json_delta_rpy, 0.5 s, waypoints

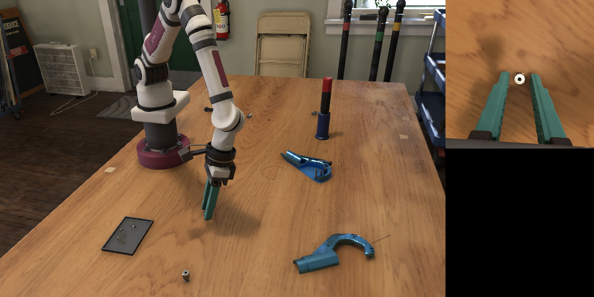R 241 -257 28, -22 -13 -97, -51 86 0, 27. Camera 508 -885 581, -29 82 -49, 95 30 -5

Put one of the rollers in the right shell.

{"arm": {"position": {"x": -0.3, "y": 0.1, "z": -3.4}, "rotation": {"roll": 0.0, "pitch": 0.0, "yaw": 0.6}, "grip": 0.00}}
